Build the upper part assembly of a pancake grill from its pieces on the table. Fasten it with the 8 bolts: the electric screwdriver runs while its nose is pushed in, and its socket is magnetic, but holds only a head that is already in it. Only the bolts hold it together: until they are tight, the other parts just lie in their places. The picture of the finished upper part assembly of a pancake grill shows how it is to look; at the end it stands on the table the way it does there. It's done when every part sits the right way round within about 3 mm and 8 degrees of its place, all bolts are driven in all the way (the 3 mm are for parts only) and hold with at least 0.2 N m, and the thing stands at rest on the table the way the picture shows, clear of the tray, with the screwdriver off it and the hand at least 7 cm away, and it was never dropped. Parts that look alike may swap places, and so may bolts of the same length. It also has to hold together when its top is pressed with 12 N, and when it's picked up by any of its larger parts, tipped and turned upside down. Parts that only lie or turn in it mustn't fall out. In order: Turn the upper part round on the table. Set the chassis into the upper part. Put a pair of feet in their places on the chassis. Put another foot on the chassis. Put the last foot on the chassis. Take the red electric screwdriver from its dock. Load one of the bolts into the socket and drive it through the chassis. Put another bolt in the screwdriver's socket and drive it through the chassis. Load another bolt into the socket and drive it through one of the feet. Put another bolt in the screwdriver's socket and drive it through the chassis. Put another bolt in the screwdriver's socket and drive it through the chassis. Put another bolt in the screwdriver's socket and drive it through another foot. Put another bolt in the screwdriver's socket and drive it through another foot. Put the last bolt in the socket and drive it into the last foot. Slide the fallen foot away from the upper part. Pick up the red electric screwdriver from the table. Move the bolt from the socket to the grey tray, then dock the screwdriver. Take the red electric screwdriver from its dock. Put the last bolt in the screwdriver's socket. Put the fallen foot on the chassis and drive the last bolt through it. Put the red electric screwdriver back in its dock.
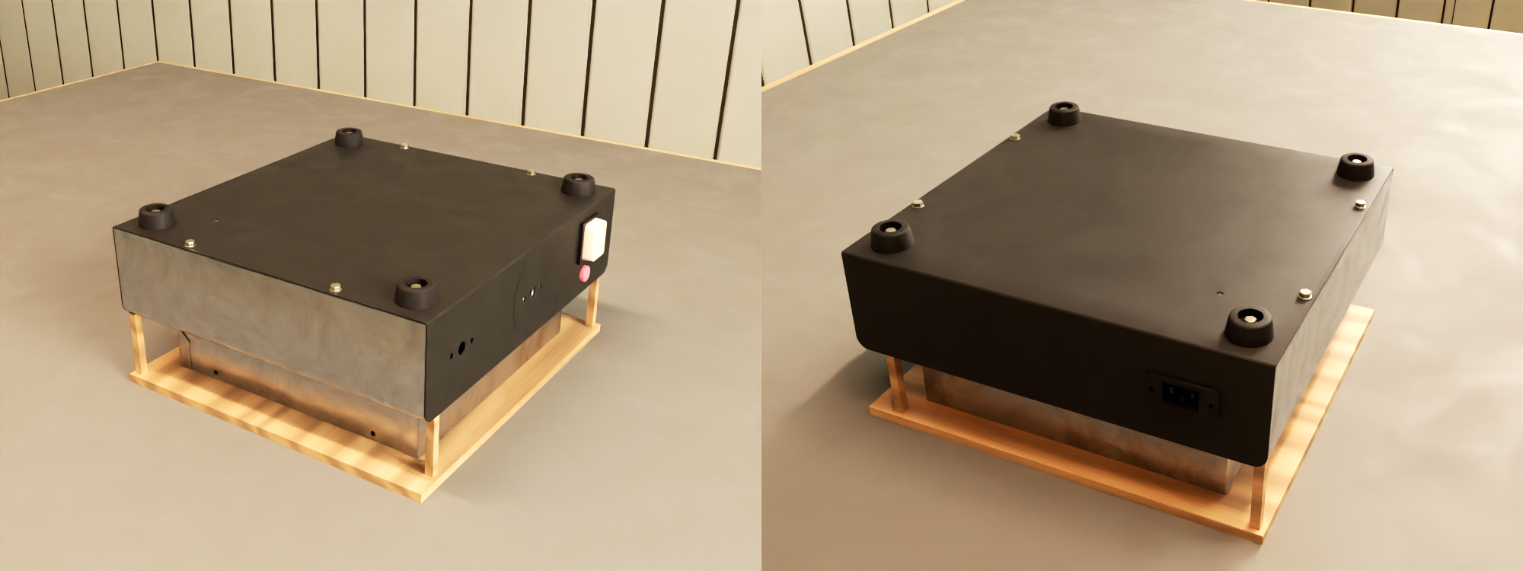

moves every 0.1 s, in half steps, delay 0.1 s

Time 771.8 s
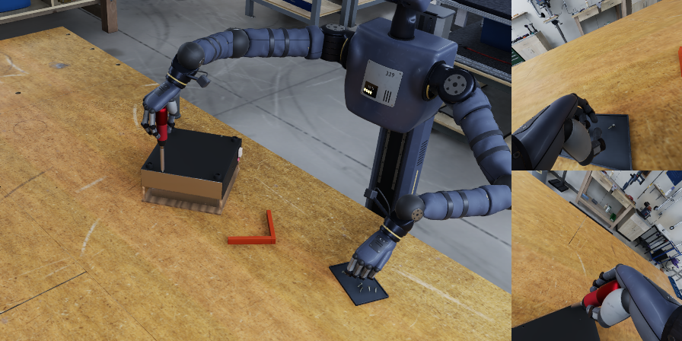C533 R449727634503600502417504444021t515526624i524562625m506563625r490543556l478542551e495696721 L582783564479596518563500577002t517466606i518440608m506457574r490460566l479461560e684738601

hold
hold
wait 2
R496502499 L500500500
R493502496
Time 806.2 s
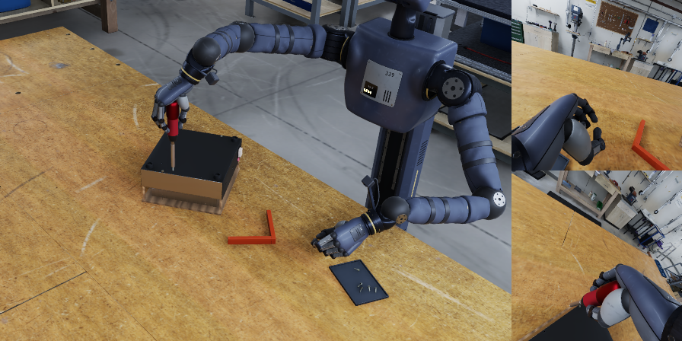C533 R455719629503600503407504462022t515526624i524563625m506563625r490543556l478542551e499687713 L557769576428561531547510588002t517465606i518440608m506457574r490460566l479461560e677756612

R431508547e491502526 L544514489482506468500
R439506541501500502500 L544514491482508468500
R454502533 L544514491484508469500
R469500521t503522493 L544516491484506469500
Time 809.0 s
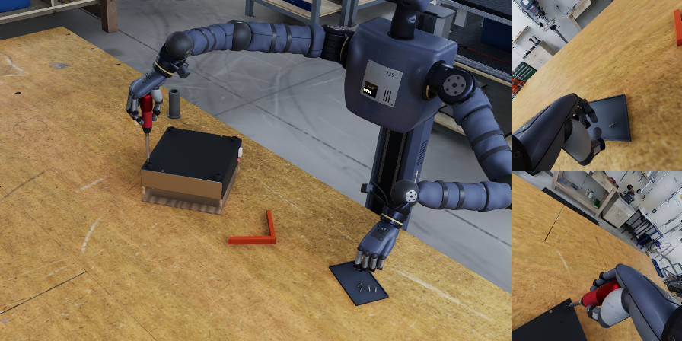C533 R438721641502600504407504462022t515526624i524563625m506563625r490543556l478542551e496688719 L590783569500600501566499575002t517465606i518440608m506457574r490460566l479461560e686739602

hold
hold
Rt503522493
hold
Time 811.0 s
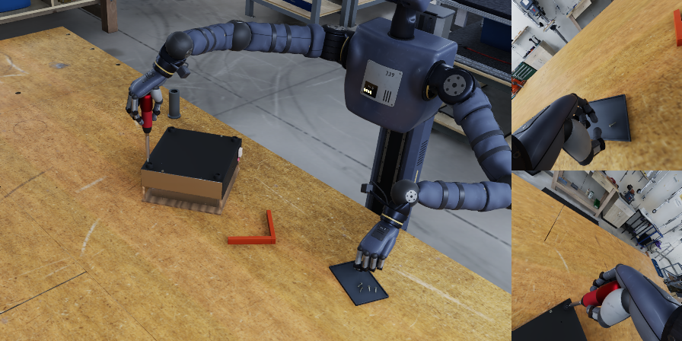C533 R438721641502600504407504462021t515526624i524563625m506563625r490543556l478542551e496688719 L590783569500600501566499575002t517465606i518440608m506457574r490460566l479461560e686739602

R504502499
R506504500
R508504500
R506506500i498486495
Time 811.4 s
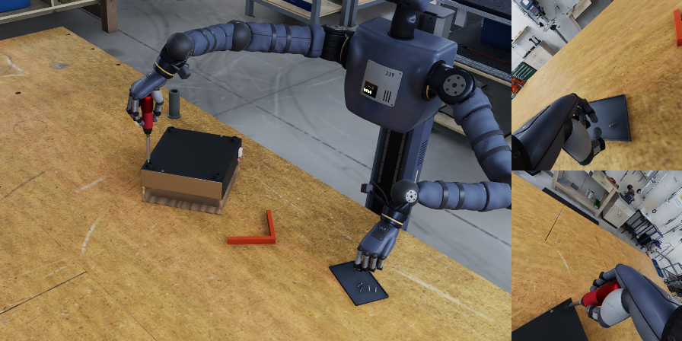C533 R439722641502600504407504462021t515526624i524563625m506563625r490543556l478542551e496689719 L590783568500600501566499575002t517465606i518440608m506457574r490460566l479461560e686739602

R504506499
R502506499
R502504501
R502502501
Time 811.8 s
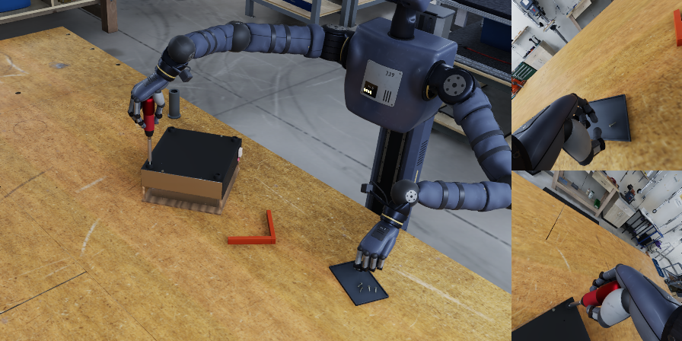C533 R440724640502600504407504462021t515526624i525563625m506562625r490543556l478542551e496690720 L590783569500600501566499575002t517465606i518440608m506457574r490460566l479461560e686739602

hold
hold
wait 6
R500496500
R500492500
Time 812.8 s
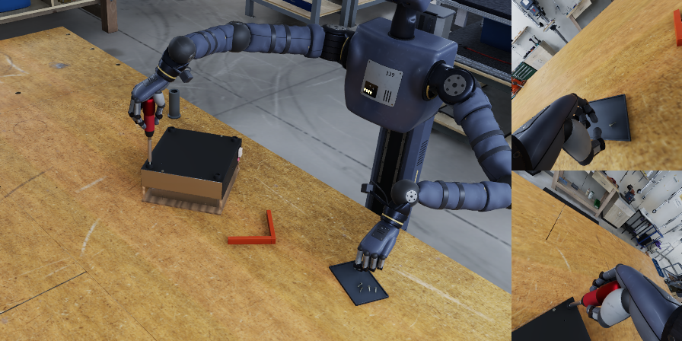C533 R440724640502600504407503462021t515526624i525563625m506563625r490543556l478542551e496690720 L590783569500600501566500575002t517465606i518440608m506457574r490460566l479461560e686739602

Rt503522493
R502494501
hold
R501498502
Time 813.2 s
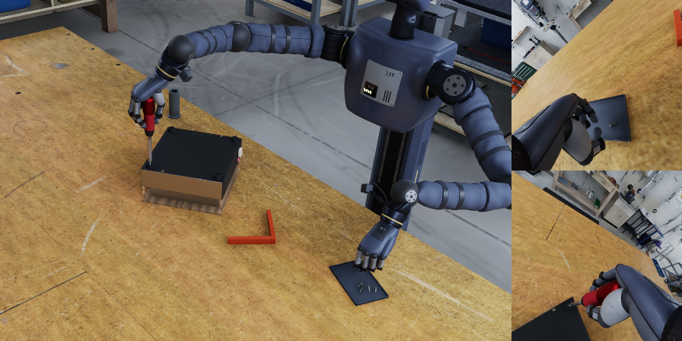C533 R440723640502600504407504462021t515526624i525563625m506562625r490543556l478542551e496690720 L590783569500600501566499575002t517465606i518440608m506457574r490460566l479461560e686739602

R499502502m500494498
R500502500i497486495
R500502500t504522493
hold
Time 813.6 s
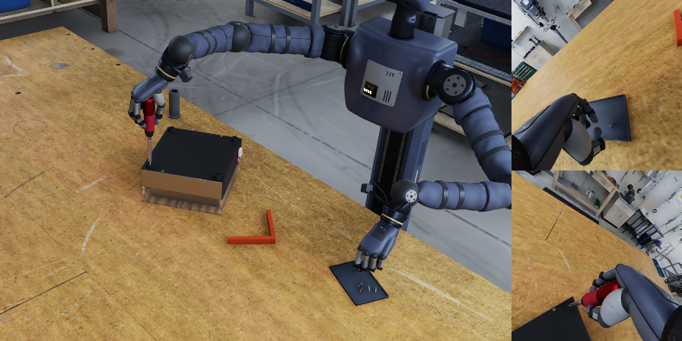C533 R440724640502600504407504462021t515526624i524563625m506563625r490543556l478542551e496690720 L590783569500600501566500575002t517465606i518440608m506457574r490460566l479461560e686739602

R500502500
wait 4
R500500500
R500496500
R500492500
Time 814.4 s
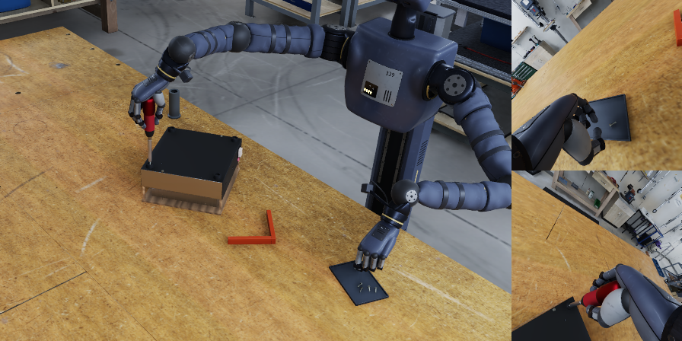C533 R440724640502600504407504462021t515526624i524563625m506562625r490543556l478542551e496690720 L590783569500600501566500575002t517465606i518440608m506457574r490460566l479461560e686739602

Rt503522493
R500494500
hold
R500498500
R500502500
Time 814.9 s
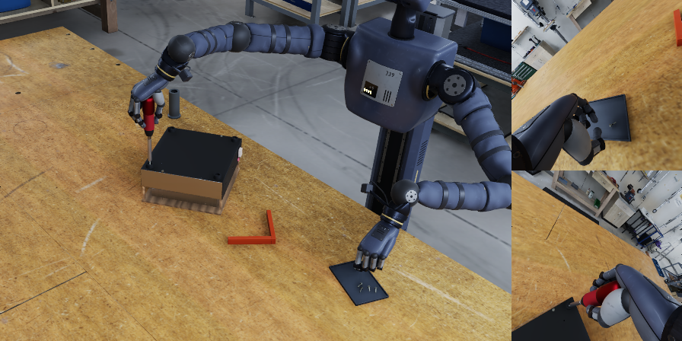C533 R440723640502600504407504462021t515526624i524563625m506563625r490543556l478542551e496690720 L590783569500600501566499575002t517465606i518440608m506457574r490460566l479461560e686739602

R500502500
R502502501
R502502501
hold
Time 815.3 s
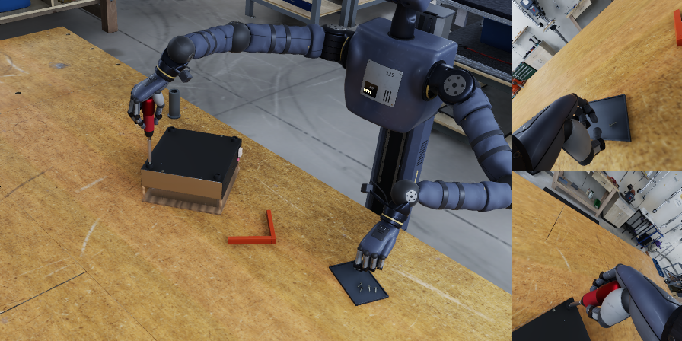C533 R440724640502600504407503462021t515526624i524563625m506563625r490543556l478542551e496690720 L590783569500600501566500575002t517465606i518440608m506457574r490460566l479461560e686739602

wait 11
Rm501494498
hold
hold
hold
hold
R500498500
R500494500
R500494500
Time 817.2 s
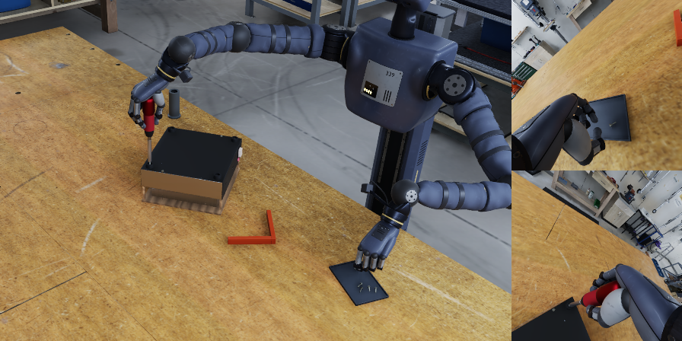C533 R440724640502600504407503462022t515526624i524563625m507563625r490543556l478542551e496690720 L590783569500600501566500575002t517465606i518440608m506457574r490460566l479461560e686739602

R500494500
hold
hold
R500498500
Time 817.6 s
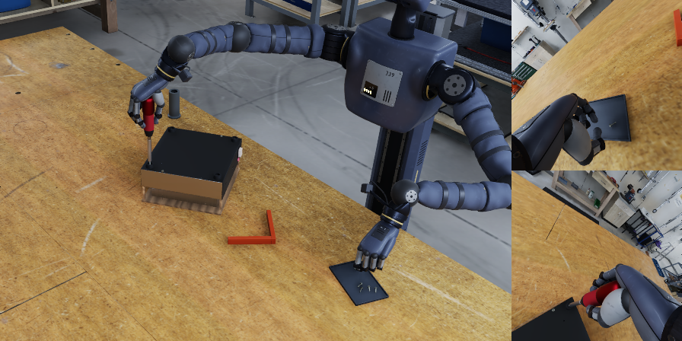C533 R440723640502600504407504462022t515526624i524563625m507563625r490543556l478542551e496690720 L590783569500600501566499575002t517465606i518440608m506457574r490460566l479461560e686739602

R500500500
R502502501
R502502501
hold
hold
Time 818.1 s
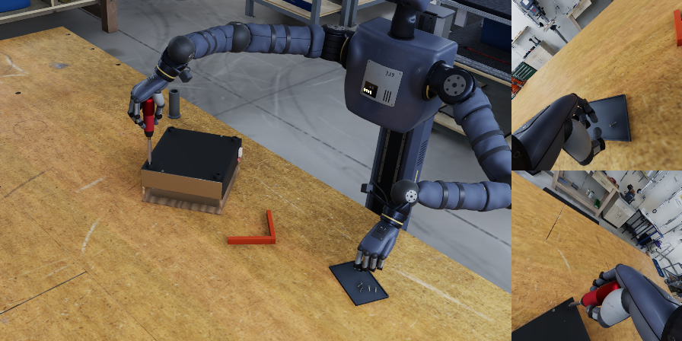C533 R440724640502600504407503462022t515526624i524563625m507563625r490543556l478542551e496690720 L590783569500600501566500575002t517465606i518440608m506457574r490460566l479461560e686739602

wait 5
R500498500
R500494500
R500488500
R498480499
R498480501
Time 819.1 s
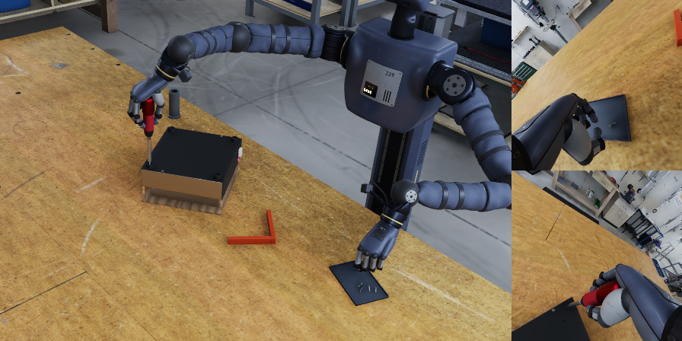C533 R439723640502600504407504462022t515526624i524563625m507563625r490543556l478542551e496690720 L590783568500600501566499575002t517465606i518440608m506457574r490460566l479461560e686739602

R498486501m499493497
R498492501
hold
hold
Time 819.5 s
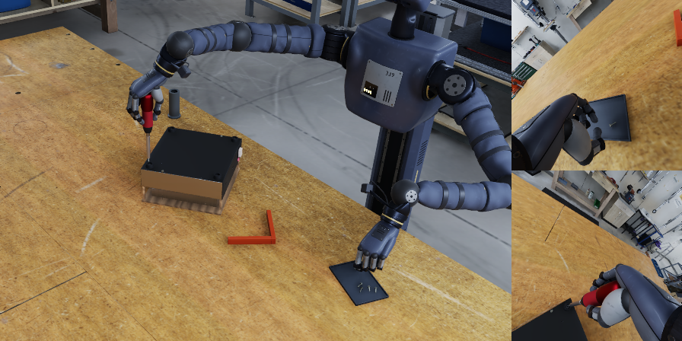C533 R439721640502600504407504462021t515526624i524563625m506563625r490543556l478542551e496689719 L590783569500600501566499575002t517465606i518440608m506457574r490460566l479461560e686739602

hold
hold
hold
hold
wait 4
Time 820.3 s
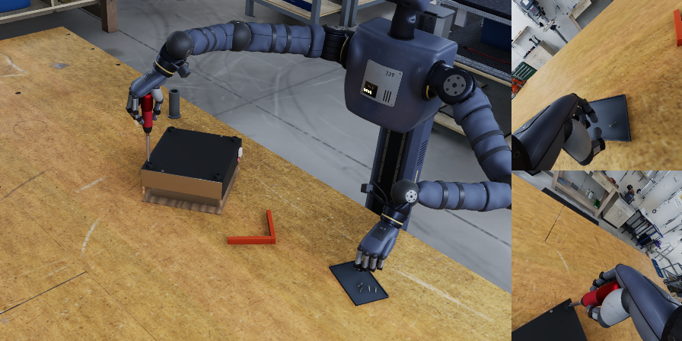C533 R439721640502600504407504462021t515526624i524563625m506563625r490543556l478542551e496689719 L590783569500600501566499575002t517465606i518440608m506457574r490460566l479461560e686739602

hold
hold
hold
hold
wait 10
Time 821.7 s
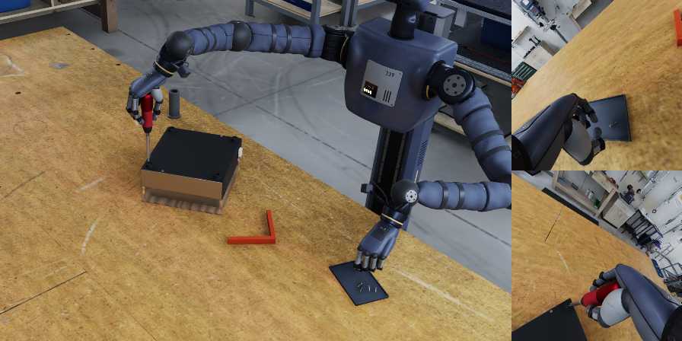C533 R439721640502600504407504462021t515526624i524563625m506563625r490543556l478542551e496689719 L590783569500600501566499575002t517465606i518440608m506457574r490460566l479461560e686739602

hold
hold
hold
hold
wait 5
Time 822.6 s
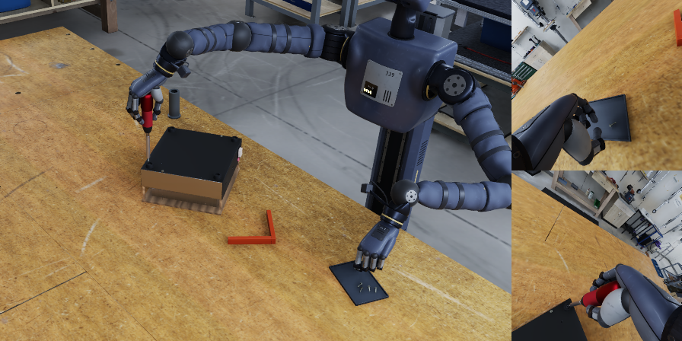C533 R439721640502600504407504462021t515526624i524563625m506563625r490543556l478542551e496689719 L590783569500600501566499575002t517465606i518440608m506457574r490460566l479461560e686739602

R502500501
R502502501
R504506501
R506508502
R504508501
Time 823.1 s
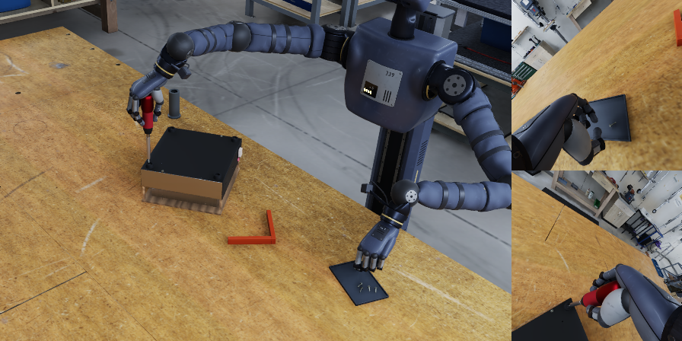C533 R439722640502600504407504462021t515526624i524563625m506563625r490543556l478542551e496689719 L590783568500600501566499575002t517465606i518440608m506457574r490460566l479461560e686739602

R503508503
R502506501
R502504501
hold
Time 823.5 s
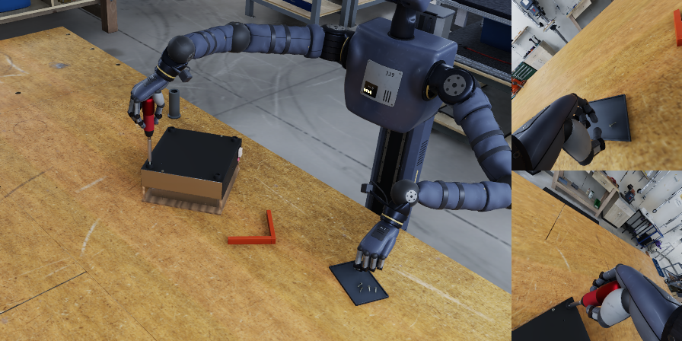C533 R439724641502600504407504462021t515526624i524563625m506562625r490543556l478542551e496690720 L590783569500600501566499575002t517465606i518440608m506457574r490460566l479461560e686739602

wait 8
R500496500
R500492500
hold
R501494498
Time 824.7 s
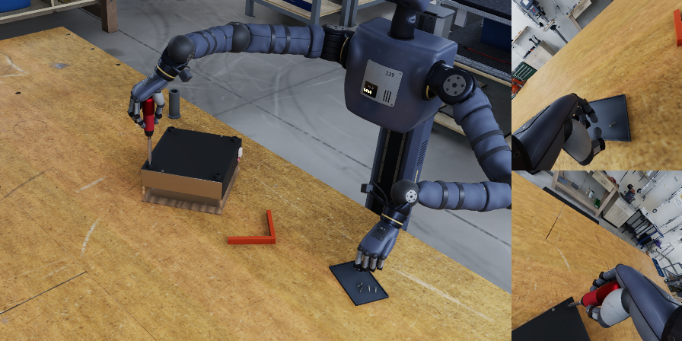C533 R439723641502600504407504462021t515526624i524563625m506562625r490543556l478542551e496690720 L590783568500600501566499575002t517465606i518440608m506457574r490460566l479461560e686739602

Re502492501
R502498501
R502502501
R501504502
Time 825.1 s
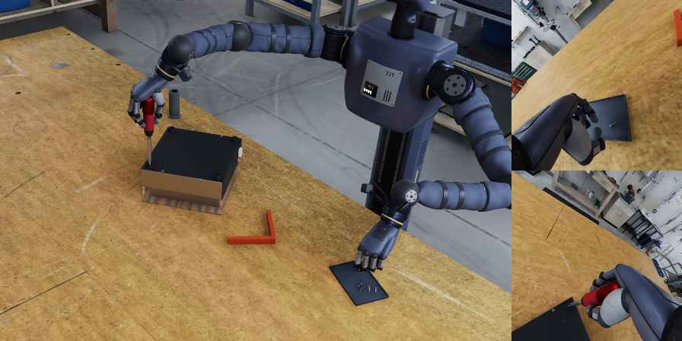C533 R440723641502600504407504462021t515526624i524563625m506562625r490543556l478542551e496689720 L590783568500600501566499575002t517465606i518440608m506457574r490460566l479461560e686739602

R499502502
R500500500
hold
R502498501
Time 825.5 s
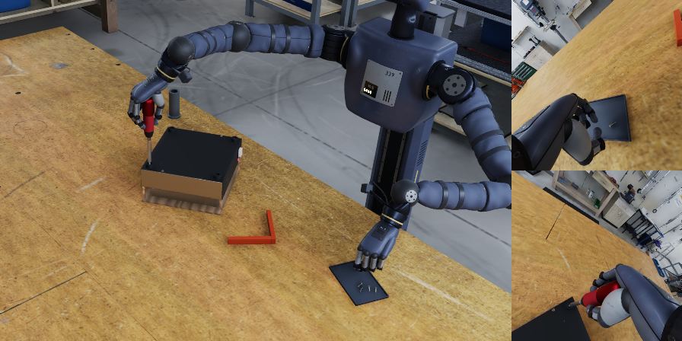C533 R439724641502600504407504462021t515526624i524563625m506562625r490543556l478542551e496690720 L590783569500600501566499575002t517465606i518440608m506457574r490460566l479461560e686739602

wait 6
R499496502
hold
R499498502
R501500502
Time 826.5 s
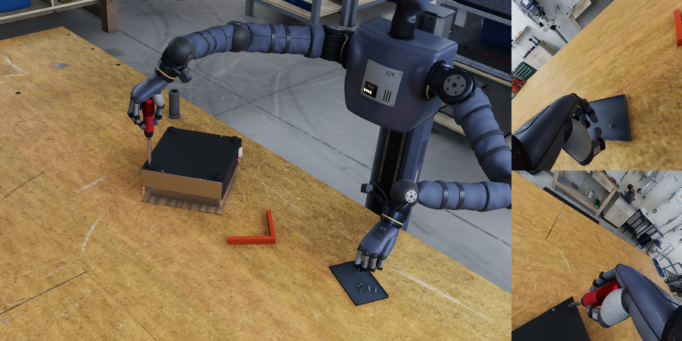C533 R439724641502600504407504462021t515526624i524563625m506562625r490543556l478542551e496690720 L590783569500600501566499575002t517465606i518440608m506457574r490460566l479461560e686739602

R501502502
R499504502
R500504500
hold
